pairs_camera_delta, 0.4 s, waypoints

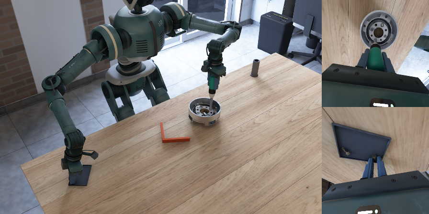R -373 304 1435, -18 83 52, 43 55 -72, 12. L 253 -106 1666, 2 79 61, -58 -49 65, 34. Base. Camera 1130, -2 -79 -61

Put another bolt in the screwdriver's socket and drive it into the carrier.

R: position x=+1 y=+1 z=-1 rotation rx=+0.1 ry=-0.5 rz=+0.1 grip=-12 | L: position x=+0 y=+6 z=+5 rotation rx=+0.0 ry=-0.1 rz=+0.2 grip=-19
